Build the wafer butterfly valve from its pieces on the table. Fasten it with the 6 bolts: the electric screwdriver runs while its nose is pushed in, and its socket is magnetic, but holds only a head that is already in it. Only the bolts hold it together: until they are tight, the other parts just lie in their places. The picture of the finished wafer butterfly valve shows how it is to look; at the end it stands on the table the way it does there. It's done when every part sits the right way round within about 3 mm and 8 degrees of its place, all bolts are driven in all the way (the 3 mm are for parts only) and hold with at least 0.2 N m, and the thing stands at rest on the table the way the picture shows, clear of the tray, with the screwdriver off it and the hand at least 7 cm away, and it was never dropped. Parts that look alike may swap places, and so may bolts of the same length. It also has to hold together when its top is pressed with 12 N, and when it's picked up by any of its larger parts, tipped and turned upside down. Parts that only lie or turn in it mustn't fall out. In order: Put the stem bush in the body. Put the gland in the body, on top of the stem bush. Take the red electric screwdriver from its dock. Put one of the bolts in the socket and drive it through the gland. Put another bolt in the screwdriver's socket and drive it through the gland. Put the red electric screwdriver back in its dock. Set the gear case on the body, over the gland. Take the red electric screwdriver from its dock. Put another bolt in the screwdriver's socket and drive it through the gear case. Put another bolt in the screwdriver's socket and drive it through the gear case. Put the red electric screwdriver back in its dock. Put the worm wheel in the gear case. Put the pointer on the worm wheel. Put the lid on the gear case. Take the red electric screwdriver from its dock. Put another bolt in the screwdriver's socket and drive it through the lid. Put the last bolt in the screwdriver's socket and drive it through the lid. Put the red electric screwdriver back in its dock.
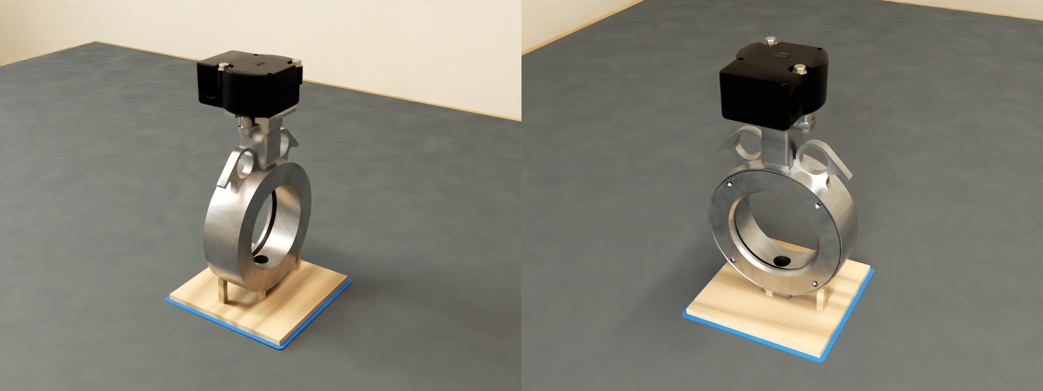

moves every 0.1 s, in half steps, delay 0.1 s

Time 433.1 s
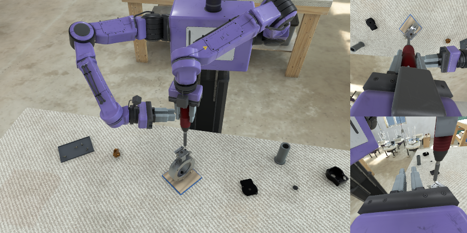C546 R493683432598517513513500401017e408635492 L502667412499600499405500530035e573597455

hold
L502498501
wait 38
L502500501
L502504501
L502508501
L500510500
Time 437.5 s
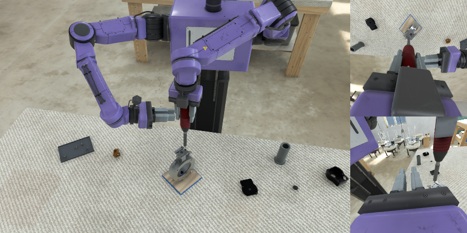C546 R493683432598517513513500401017e408635492 L502667412499600499405500530035e573597455

L500510500
L500508500
hold
hold
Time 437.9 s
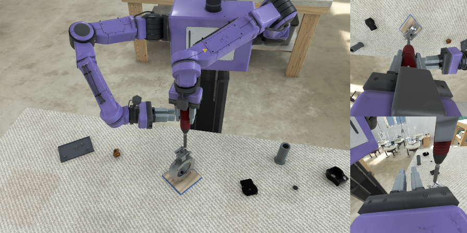C546 R493683432598517513513500401017e408635492 L502669412499600499405500530035e573598454

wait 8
L500498500
hold
L500500500
L500502500
L500504500
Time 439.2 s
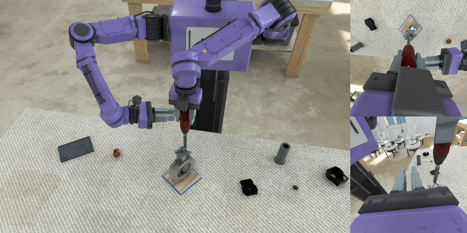C546 R493683432598517513513500401017e408635492 L502669412499600499405500530035e573598454

L502504501
L502504501
L502498501
hold
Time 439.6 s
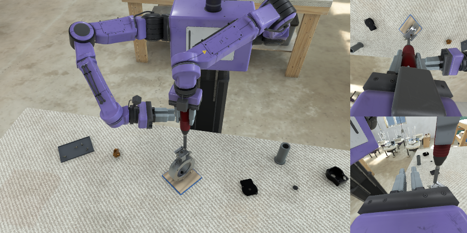C546 R493683432598517513513500401017e408635492 L502670412499600499405500530035e573598454

hold
hold
L500496500
hold
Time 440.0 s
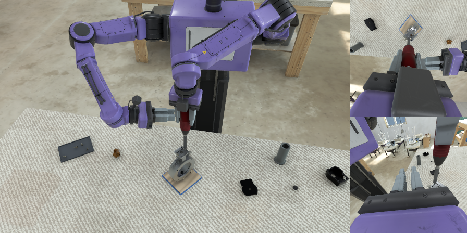C546 R493683432598517513513500401017e408635492 L502670412500600500405500530035e573598454

hold
hold
hold
hold
hold
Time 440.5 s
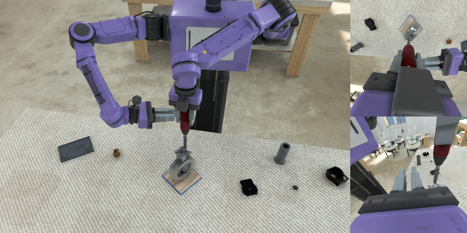C546 R493683432598517513513500401017e408635492 L502670412499600499405500530035e573598454

L500498503
L500500503
L500500503
L500500503
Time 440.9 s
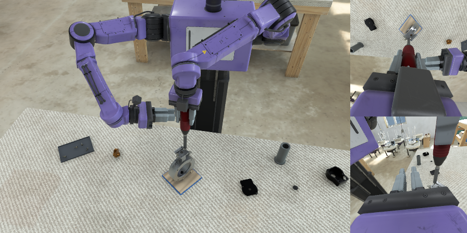C546 R493683432598517513513500401017e408635492 L502670412499600499405500530035e573598454

L499498504
L499498504
hold
hold
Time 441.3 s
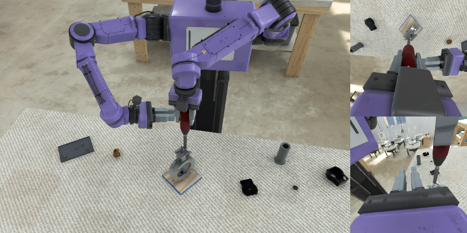C546 R493683432598517513513500401017e408635492 L502670412500600499405500530035e573598454

hold
hold
hold
hold
hold
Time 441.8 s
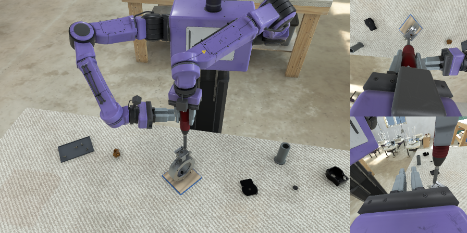C546 R493683432598517513513500401017e408635492 L502670412500600499405500530035e573598454

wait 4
L502498501
L501500498
L501502498
L501502498
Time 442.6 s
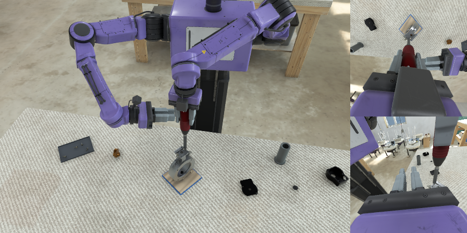C546 R493683432598517513513500401017e408635492 L502670412500600499405500530035e573598454

L500504500
L500502500
L500502500
L500502500
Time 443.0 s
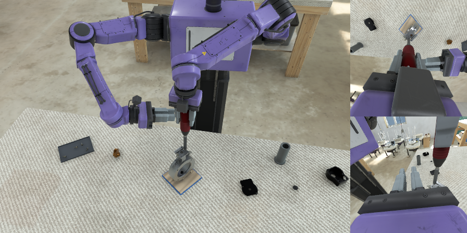C546 R493683432598517513513500401017e408635492 L502671412500600499405500530035e573598454

L500502500
L500502500
hold
hold
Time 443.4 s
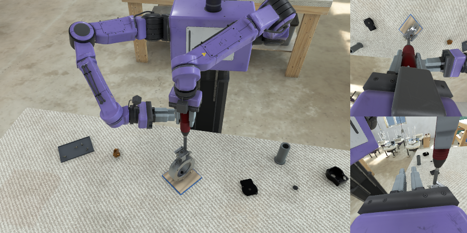C546 R493683432598517513513500401017e408635492 L502672412500600500405500530035e573598454

hold
hold
L500498500
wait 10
L500502500
L500506500
L500510500
L500512500
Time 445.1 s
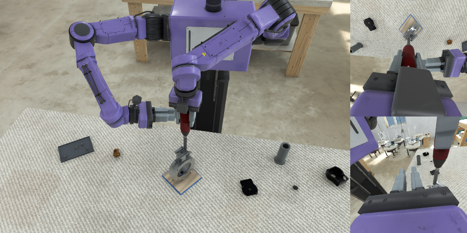C546 R493683432598517513513500401017e408635492 L502672412500600500405500530035e573598454

hold
hold
L500508500
L500510500
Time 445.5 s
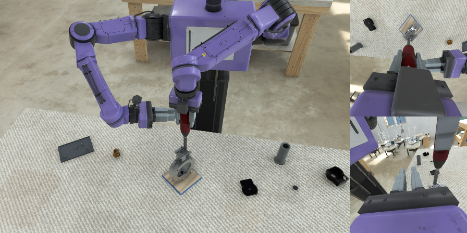C546 R493683432598517513513500401017e408635492 L502673412499600499405500530035e573599454

hold
L500510500
L500510500
hold
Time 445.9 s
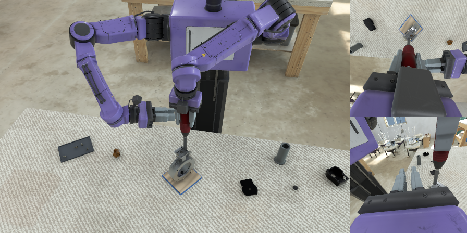C546 R494683432598517513513500401017e408635492 L502673412500600499405500530035e573599454

L500510500
L500510500
hold
hold
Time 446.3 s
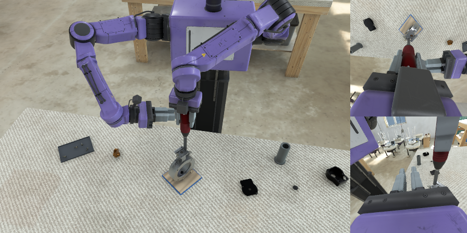C546 R494683432598517513513500401017e408635492 L503673412499600499405500530035e573599454

hold
hold
L500510500
hold
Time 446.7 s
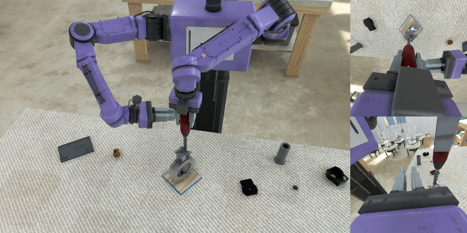C546 R494683432598517513513500401017e408635492 L502673412500600499405500530035e573599454

hold
hold
Le454470550
hold
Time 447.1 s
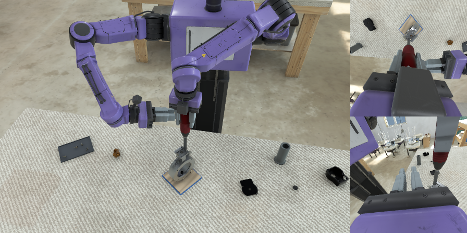C546 R494683432598517513513500401017e408635492 L502674412500600499405500530035e572599454

hold
hold
hold
L501510498
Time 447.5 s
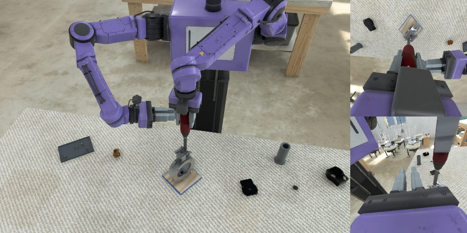C546 R493683432598517513513500401017e408635492 L502674412500600499405500530035e567595460

L501510498
hold
L500510500
hold
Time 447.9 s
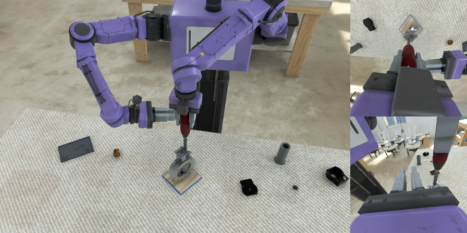C546 R494683432598517513513500401017e408635492 L503674412499600499405500530035e567595460

hold
L500510500
L500512500
hold
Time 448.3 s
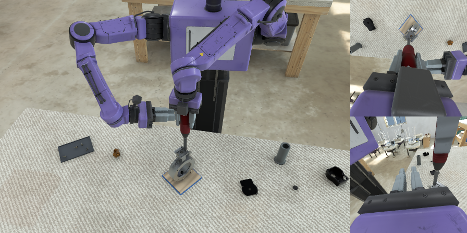C546 R494683432598517513513500401017e408635492 L502674412500600499404500530035e567595460

hold
hold
hold
hold
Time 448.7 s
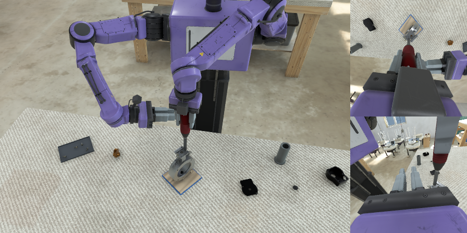C546 R494683432598517513513500401017e408635492 L502674412500600499405500530035e567595460

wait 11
Le488498511
hold
hold
L498512499
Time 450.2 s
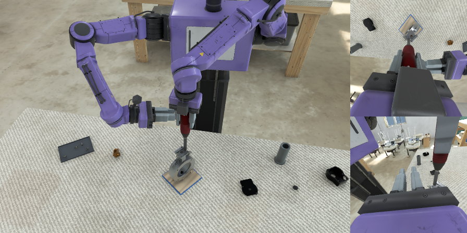C546 R494683432598517513513500401017e408635492 L503674412499600499405500530035e565595461

hold
L500508497e504502493
L501504498
L500498500e515502489
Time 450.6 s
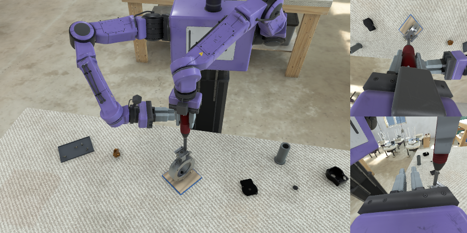C546 R494683432598517513513500401017e408635492 L502674412500600499405500530035e565595461

L500490500
L502480501
L502470501
L500460500
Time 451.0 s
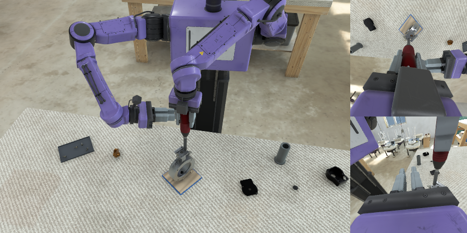C546 R493683432598517513513500401017e408635492 L502673412500600499405500530035e567595461

L500456500
L499464502
L499476502
hold
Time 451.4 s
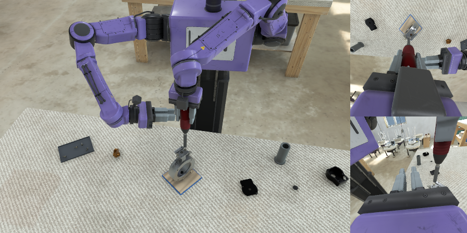C546 R493683432598517513513500401017e408635492 L502668412499600499405500530035e568593461

L500494500
hold
L502496501
hold
hold
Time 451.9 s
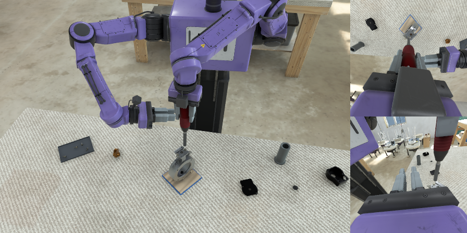C546 R493683432598517513513500401017e408635492 L502666412499600499405500530035e568593462

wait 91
L504498501
L513498503
L530498505500502500500
L556496506
L582496509500504500500
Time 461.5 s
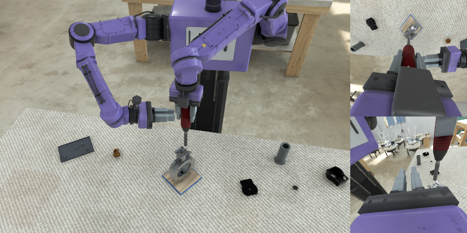C546 R493683432598517513513500401017e408635492 L504667412499600499405500531035e569592462

L609496511500504500500e590456514
L628500517500506500500
L638504520500506500500
L641508523500508500500
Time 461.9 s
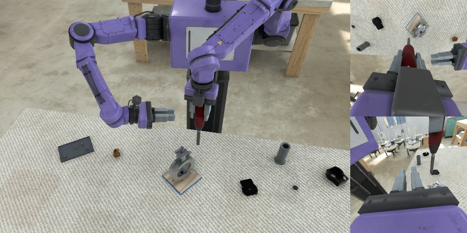C546 R493683432598517513513500401017e408635492 L517667413499600499405499532035e580586464

L640512525
L639516522501508498500e609482530
L639520522501508498500
L641522520501508498500
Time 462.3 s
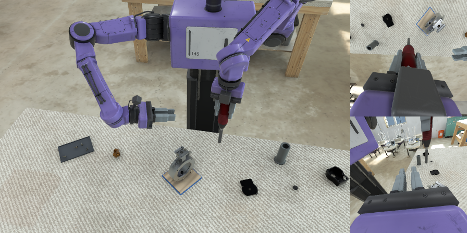C546 R493683432598517513513500401017e408635492 L538668416499600498407499536035e596581468

L642526522501508498500
L642528524e609506538
L644528526501506498500
L642528524500506500500
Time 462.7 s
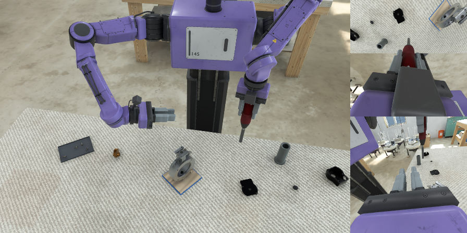C546 R493683432598517513513500401017e408635492 L558672419499600499408499539035e612581473

L639528522500508500500
L635528521e600532549
L628526520501508498500e628568538
L623524519e668630528
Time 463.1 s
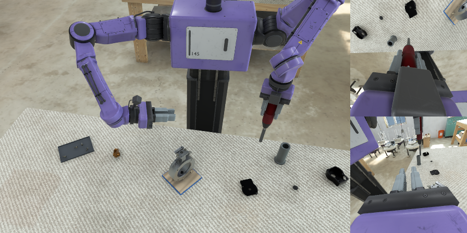C546 R494683432598517513513500401017e408635492 L579677423498600498410499543035e628584480

L616522515500506497500e686690522
L610522513500506497500
L593520508
L571514506
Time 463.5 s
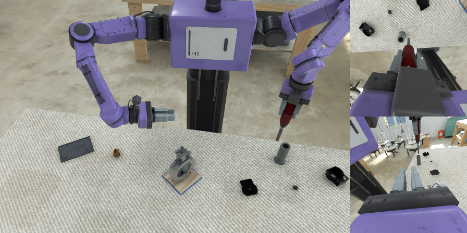C546 R493683432598517513513500401017e408635492 L596680425498600499411499546035e653606485

L543506502
L523502501
hold
hold
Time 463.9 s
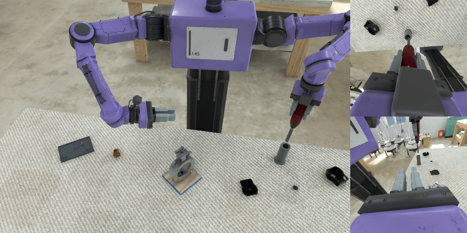C546 R494683432598517513513500401017e408635492 L605682426499600499412500547035e663626487

hold
hold
hold
hold
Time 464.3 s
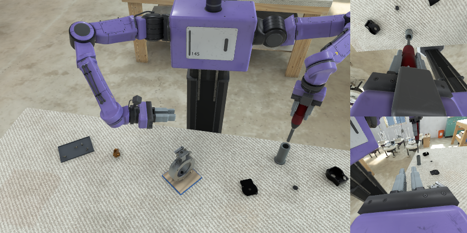C546 R494683432598517513513500401017e408635492 L606682426499600499412500547035e663627488

hold
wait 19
Le503516500
L499502502
L499510502
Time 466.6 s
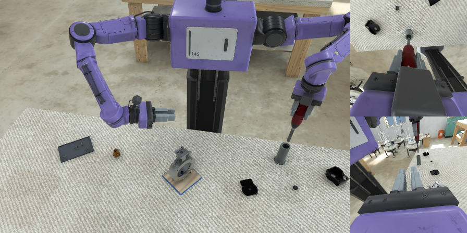C546 R494683432598517513513500401017e408635492 L606682426500600499412500547035e663627487

L500520503e507530498
L500530503
L499542502e507538498
L499554502
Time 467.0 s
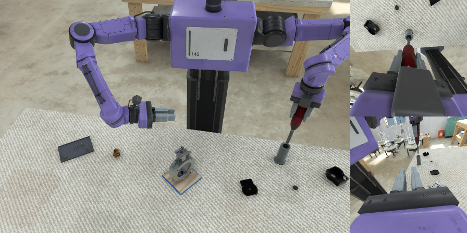C546 R494683432598517513513500401017e408635492 L606686426499600499412500547035e664632487

L497564500
L498570499
L498576499
L500578500
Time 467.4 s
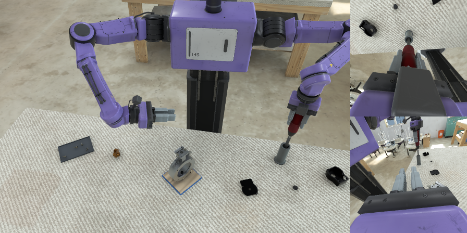C546 R494683432598517513513500401017e407635493 L605695426500600499411500547035e664635486

L500576503
L500568503
L499552502499500502500
L499536502
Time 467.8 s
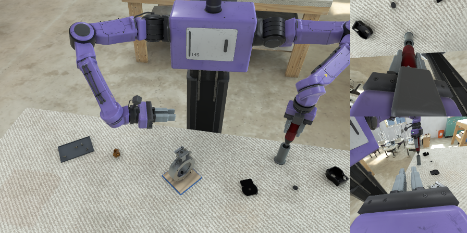C546 R494683432598517513513500401017e407635493 L605708426499600499411500547035e664636485

hold
hold
hold
L500498500
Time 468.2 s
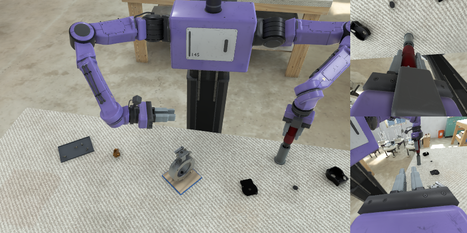C546 R494683432598517513513500401017e407635493 L605710426499600499411500547035e664636484

L500498500
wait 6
L500500500
L500504500
L500506500
L500506500
L499506502
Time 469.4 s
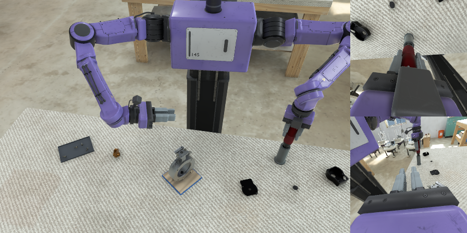C546 R494683432598517513513500401017e407635493 L606711426499600499411500547035e663636484

L499508502
L500508503
L502508501
L502508501
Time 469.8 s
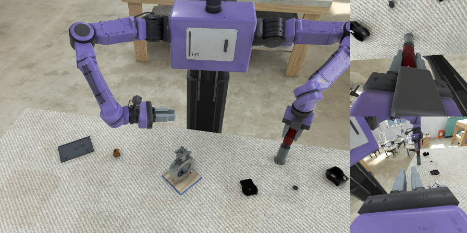C546 R494683432598517513513500401017e407635493 L605712426499600499412500547035e663636484

L500508500
hold
hold
hold
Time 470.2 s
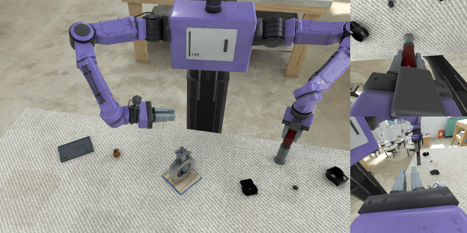C546 R493683432598517513513500401017e407635493 L605714426499600499412499547035e663636484

hold
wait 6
L502502501498500499521
hold
hold
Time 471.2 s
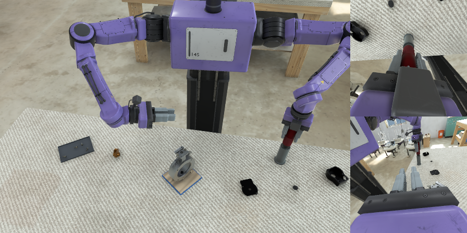C546 R493683432598517513513500401017e407635493 L606714426499600498411500547053e663636483

L500500500
L500498500
L500488500
L500472500
L500444500
